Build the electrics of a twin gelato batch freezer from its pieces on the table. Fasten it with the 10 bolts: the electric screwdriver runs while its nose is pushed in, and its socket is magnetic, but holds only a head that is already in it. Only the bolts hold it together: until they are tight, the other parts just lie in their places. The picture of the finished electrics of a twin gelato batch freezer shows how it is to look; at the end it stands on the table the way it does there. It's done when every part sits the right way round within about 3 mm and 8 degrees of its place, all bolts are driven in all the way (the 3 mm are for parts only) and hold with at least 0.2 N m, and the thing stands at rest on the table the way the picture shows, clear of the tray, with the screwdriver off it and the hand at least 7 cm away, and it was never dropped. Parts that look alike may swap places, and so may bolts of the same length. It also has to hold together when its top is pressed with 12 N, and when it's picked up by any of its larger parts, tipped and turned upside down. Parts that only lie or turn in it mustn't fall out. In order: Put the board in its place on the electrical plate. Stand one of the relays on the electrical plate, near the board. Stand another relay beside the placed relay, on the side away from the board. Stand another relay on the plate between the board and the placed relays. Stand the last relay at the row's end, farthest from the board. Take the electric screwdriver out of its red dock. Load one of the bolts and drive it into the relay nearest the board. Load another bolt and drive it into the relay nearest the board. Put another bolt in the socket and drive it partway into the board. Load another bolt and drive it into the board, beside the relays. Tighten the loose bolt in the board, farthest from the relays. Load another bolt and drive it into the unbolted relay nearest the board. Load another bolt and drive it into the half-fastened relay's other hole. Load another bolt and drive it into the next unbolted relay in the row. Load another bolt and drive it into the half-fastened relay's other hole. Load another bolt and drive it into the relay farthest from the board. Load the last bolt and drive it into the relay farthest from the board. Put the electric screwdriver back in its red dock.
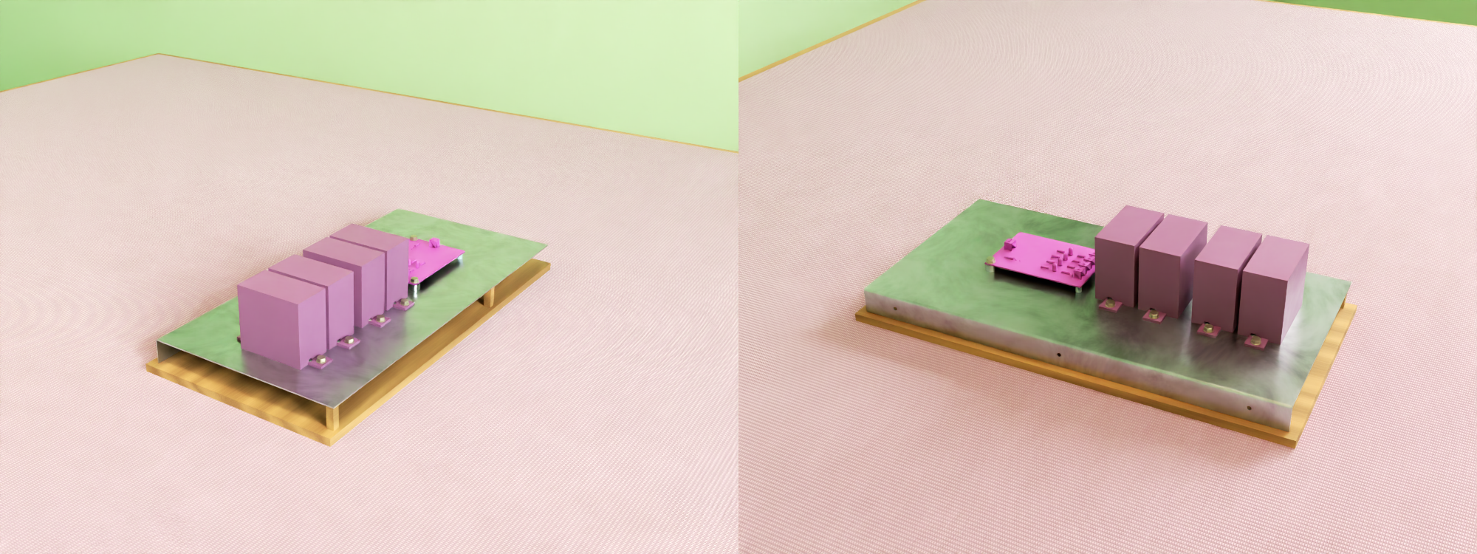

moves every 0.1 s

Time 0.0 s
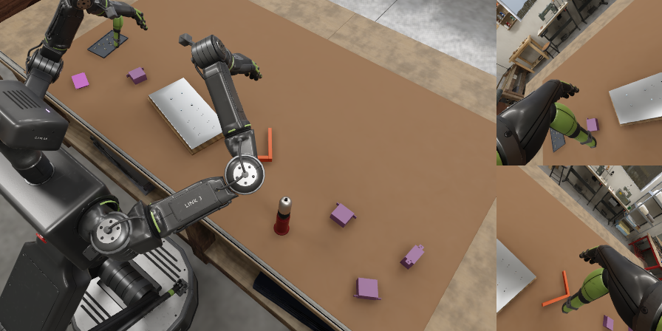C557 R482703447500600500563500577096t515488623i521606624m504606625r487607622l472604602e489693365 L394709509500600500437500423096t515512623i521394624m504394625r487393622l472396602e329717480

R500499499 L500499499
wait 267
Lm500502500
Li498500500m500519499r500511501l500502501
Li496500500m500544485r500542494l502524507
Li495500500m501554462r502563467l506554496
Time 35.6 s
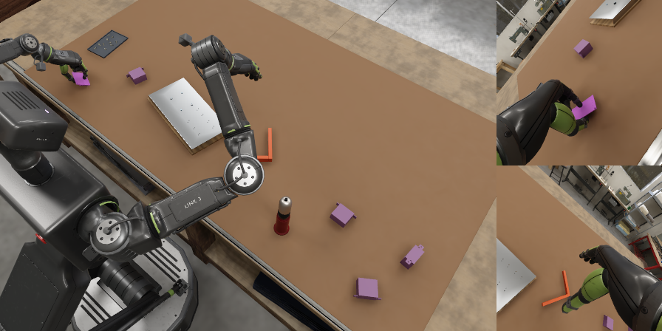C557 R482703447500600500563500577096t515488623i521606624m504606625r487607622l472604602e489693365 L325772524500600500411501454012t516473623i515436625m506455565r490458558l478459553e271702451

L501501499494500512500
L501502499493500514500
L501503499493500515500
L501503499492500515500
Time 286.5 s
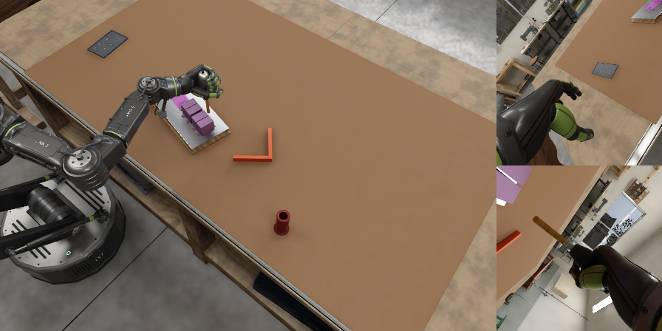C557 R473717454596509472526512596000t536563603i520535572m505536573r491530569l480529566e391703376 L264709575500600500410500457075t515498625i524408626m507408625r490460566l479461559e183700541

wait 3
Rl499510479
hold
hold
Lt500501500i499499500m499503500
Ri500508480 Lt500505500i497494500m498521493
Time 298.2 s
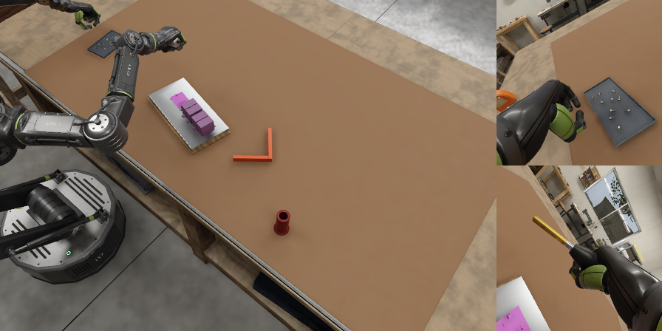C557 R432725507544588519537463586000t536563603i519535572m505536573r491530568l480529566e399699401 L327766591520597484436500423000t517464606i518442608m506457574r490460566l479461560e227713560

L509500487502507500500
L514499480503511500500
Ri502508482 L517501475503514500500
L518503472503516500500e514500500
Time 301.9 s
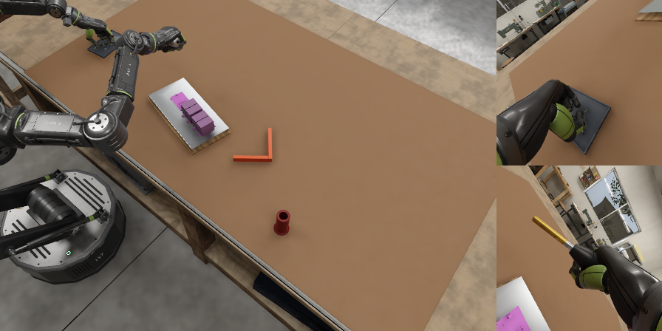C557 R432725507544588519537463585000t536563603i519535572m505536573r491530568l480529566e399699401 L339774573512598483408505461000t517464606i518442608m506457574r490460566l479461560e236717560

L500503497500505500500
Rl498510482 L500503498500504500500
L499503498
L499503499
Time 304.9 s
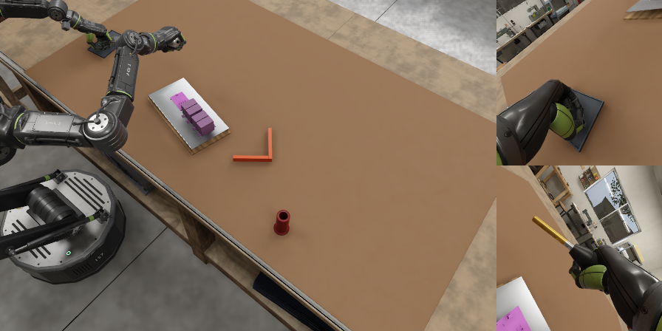C557 R432724507544588519537463585000t536563603i520535572m505536573r491530568l480529566e399699401 L338778571511598482406505466000t518461606i519448608m506457574r490460566l479461560e236719560

Rr499509478 Lt500499499i500502498m500500499r500500499l500500499
Lt500498498i501504497m500500497r500500497l501500497
Lm500500497
Lt500497499m500500497r500500497l501500497
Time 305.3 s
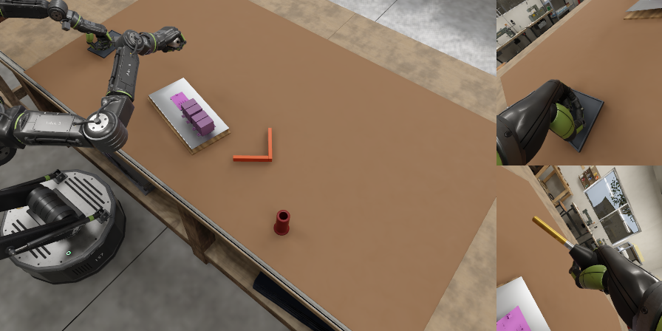C557 R432725507544588519537463586000t536563603i520535572m505536573r491530568l480529566e399699401 L338778571511598482406504466000t518461605i519448607m506457571r490460564l479461557e236719560

Lm500500497r500500497
Li500503499m500500497r500500497l500500498
Lm500500497r500500497l500500498
Lm500500497l500500498
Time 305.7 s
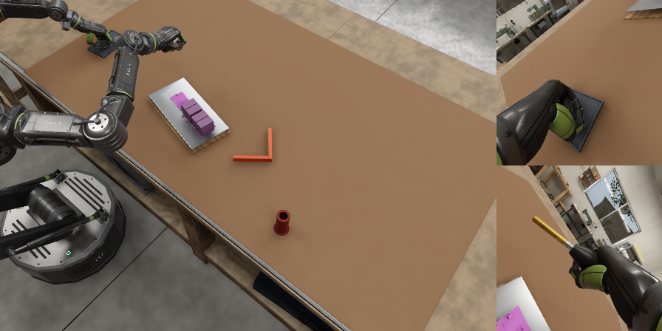C557 R432725507544588519537463585000t536563603i520535572m505536573r491530568l480529566e399699401 L338778571511598482406504466000t518461605i519448607m506457568r490460561l479461555e236719560

R498498500 Li501504498m500500497r500499497l500499498
R495500503 L498501499t501496499m500500497l500499498
R490503507 L499498499m500499498
R482506513 L501491498499499500500r500499499l500499499
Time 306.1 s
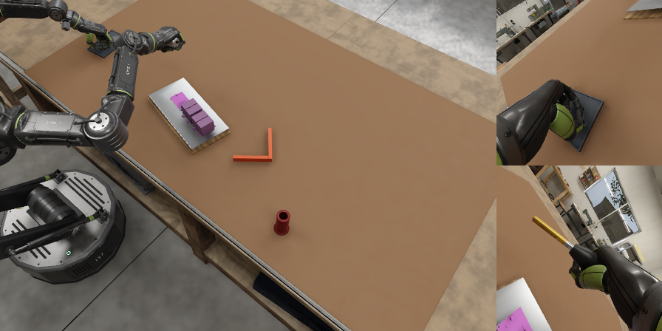C557 R431726509544588519537463585000t536563603i520535572m505536573r491530568l480529566e399699403 L338778571511598482406504466000t518461605i520448607m507456564r490459557l479460552e236719560

R475509518 L504483497497496500500t500496498m500499499
R469513523 L508475495495493500500m500499499
R467516526 L511472492493491500500r499499499l500499499
R466516527e500503532 L514473491491489500500
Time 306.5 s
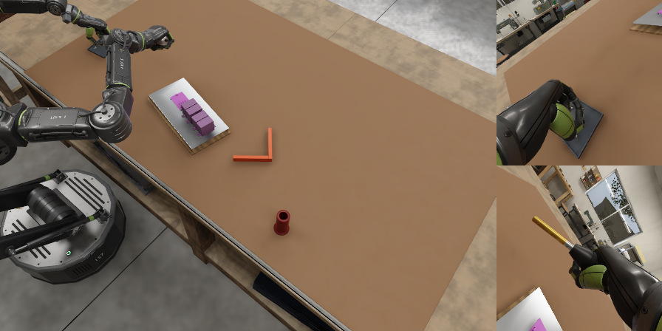C557 R420731517544588519537463585000t536563603i520535572m505536573r491530568l480529566e400701412 L341770569512597477409502459000t518461605i520448607m507455563r490458557l479459551e238716560

R466515527 L515477490490487501500r500499499e515489500
R467514526 L515478490489487502500
R467514526l498510482 L516476491489488502500
R470516523 L515478490489488503500
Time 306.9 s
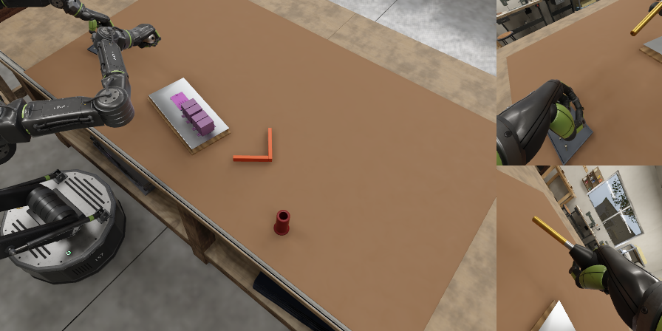C557 R405739530544588518537464586000t536563603i520535572m506535572r491530568l480529566e399703426 L349759564516592464419491442000t518461605i520448607m506455563r490457556l478458551e245712560

R473510520 L516474490490488502500
R478507516 L515475490490489502500
R482506512l499510482 L514479491491490503500
R488504508 L511484493493492503500
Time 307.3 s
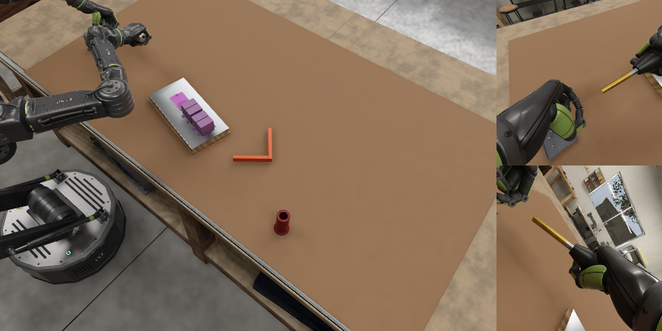C557 R396744537544588518537464586000t536563603i520535572m506535572r491530568l480529566e396706437 L355750561520587454429480432000t518461605i520448607m506455563r490457556l478458550e252707559

R492502505 L507489495496495502500
L502493497498498500500
R497498500 L500497498
Li500504498
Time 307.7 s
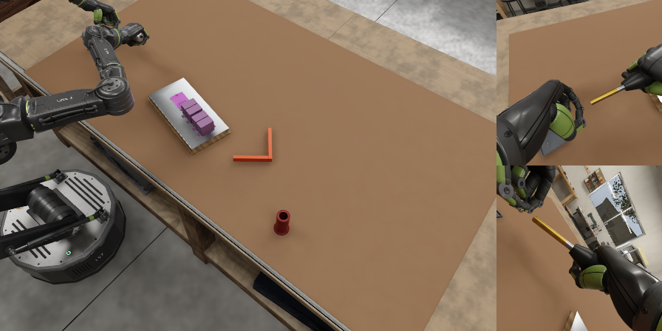C557 R393745539544588519537464585000t536563603i520535572m506535572r491530568l480529566e396706439 L358746559521584450434475429000t518461605i520448607m506455563r490457556l478458550e255706559

L499499499500500500500
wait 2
Ri500508483 L499499500
Rl499510481
hold
Lt501495497
hold
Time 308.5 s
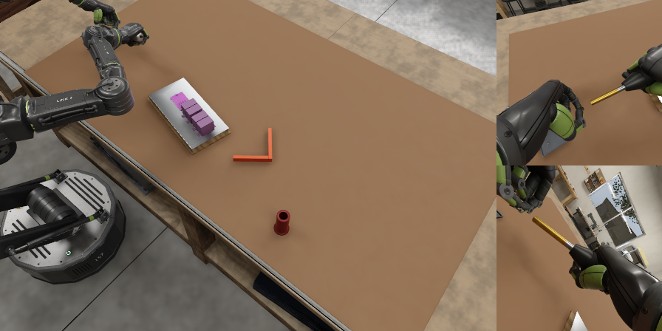C557 R393745539544588519537464586000t536563603i519535572m506535572r491530568l480529566e396706439 L358747559521584450434475429000t518461605i519448607m507455563r490457556l478458550e255706559

Ri501508482
hold
hold
hold
hold
hold
Rm499506478
hold
hold
Ri502508482m500506478
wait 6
Ri501508482
hold
hold
hold
Rl500511481
Li501503499
hold
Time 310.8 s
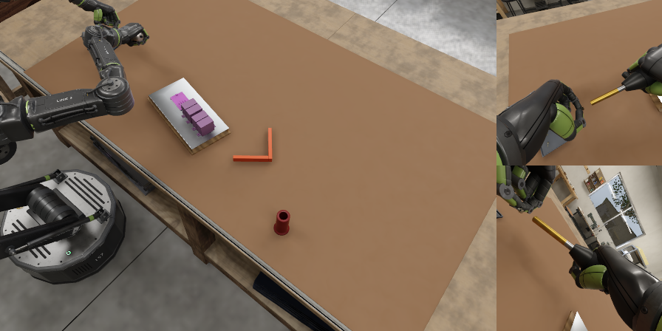C557 R393745539544588519537464586000t536563603i520535572m505535572r491530568l480529566e396706439 L358747559521584450434475429000t518461605i519448608m507455563r490457556l478458550e255706559

Rl499510481
Rm501506478 Lt500494497i500504498
hold
hold
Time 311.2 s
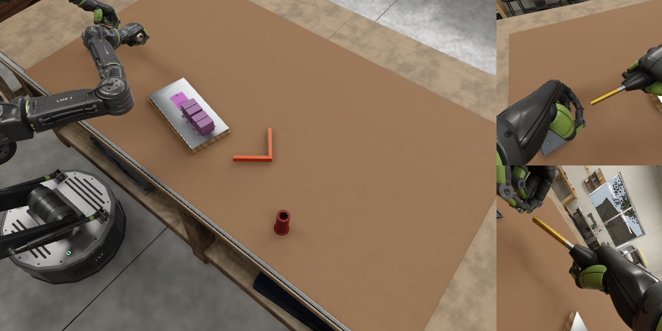C557 R393745539544588519537464586000t536563603i520535572m506535572r491530568l480529566e396706439 L358747559521584450434475429000t518461606i519448608m507455563r490457556l478458550e255706559

hold
Rm500506478
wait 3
Rl499510482
Lt501492495i501506497m500500501r499500501l500500501
Lt502487492i502511494
Lt502485490i503513492
Lt502484489i503514491r500500499
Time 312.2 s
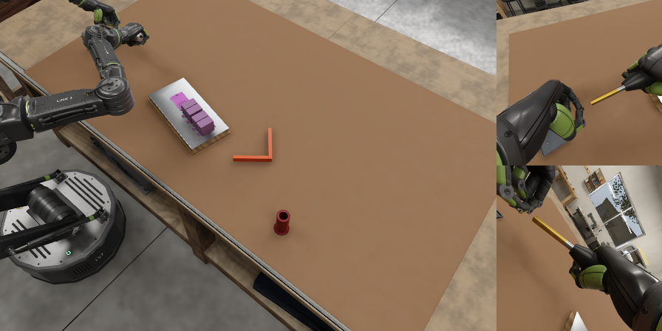C557 R393745539544588519537464586000t536563603i520535572m506535572r491530568l480529566e396706439 L358747559521584450434475429000t518461606i519449608m507455563r489457557l478458551e255706559

hold
Lm500500499r500499499
Rl498510482
hold
hold
Rl499510482 Ll500500499
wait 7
Rm499506478
hold
hold
Rm500506478
hold
hold
Rl499511481
hold
hold
Lt503483489
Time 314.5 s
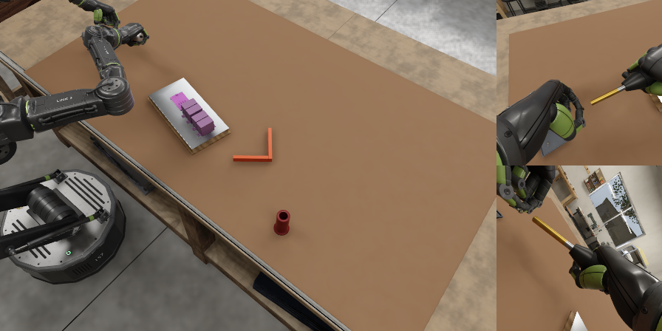C557 R393745539544588519537464586000t536563603i520535572m505535572r491530568l480529566e396706439 L358747559521584450434475429000t517461606i519449608m507455562r490457556l478458550e255706559

hold
hold
hold
hold
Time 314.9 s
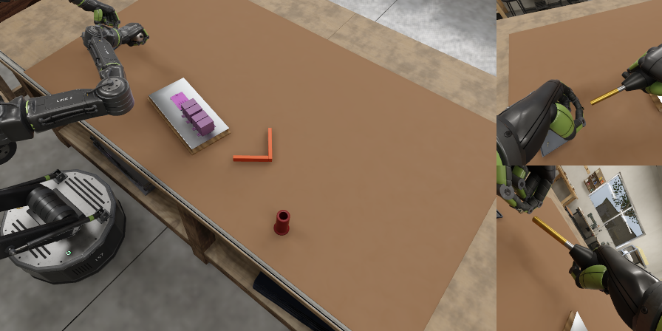C557 R393745539544588519537464586000t536563603i520535572m505535572r491530568l480529566e396706439 L358747559521584450434475429000t518460606i519449608m507455562r490457556l478458550e255706559

hold
Li503513491
hold
R498499500
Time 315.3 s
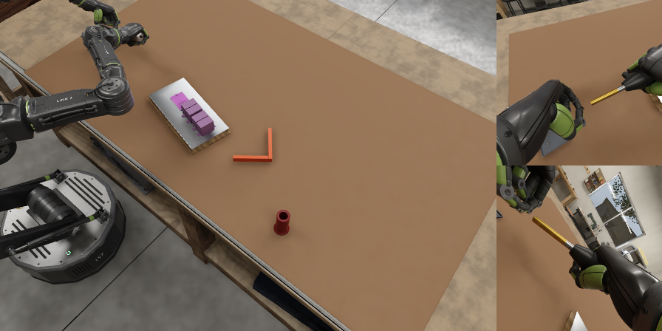C557 R393745539544588519537464586000t536563603i520535572m505535572r491530568l480529566e396706439 L358747559521584450434475429000t518460606i519449608m507455562r490457556l478458550e255706559

R496500500
R495501501
R494501501m501506478
R495501501
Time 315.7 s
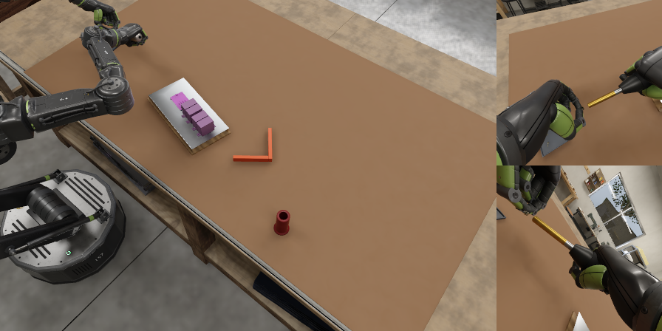C557 R391746540544588519537464586000t536563603i520535572m506535572r491530568l480529566e395707440 L358747559521584450434475429000t518460606i519449608m507455562r490457556l478458550e255706559

hold
L499498499
R499498499
Rm500506478
hold
hold
Rl499510482 Li503513492
hold
hold
hold
hold
Lt503484488
hold
hold
hold
Rl498510482
hold
hold
hold
hold
Rl499510481
Rm499506478
hold
hold
hold
Rm500506478
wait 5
R498498500
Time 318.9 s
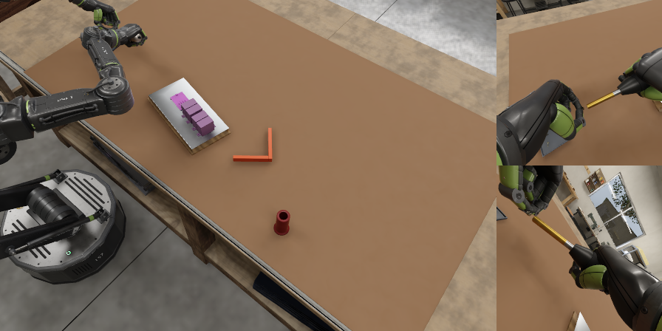C557 R391747540544588519537464586000t536563603i520535572m505535572r491530568l480529566e395707440 L358746559521584450434475429000t518460606i519449608m507455562r490457556l478458550e255706559

R497499501
R497499501
R497499501
R497499502l500511481
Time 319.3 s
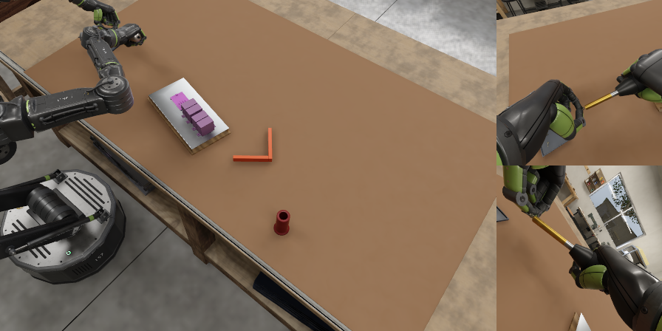C557 R390747541544588519537464586000t536563603i520535572m505535572r491530568l480529566e395708441 L358746559521584450434475429000t518460606i519449608m507455562r490457556l478458550e255706559

R497499502
R497499501
R497499501m501506478l499510481
R496499501 Lt503484487
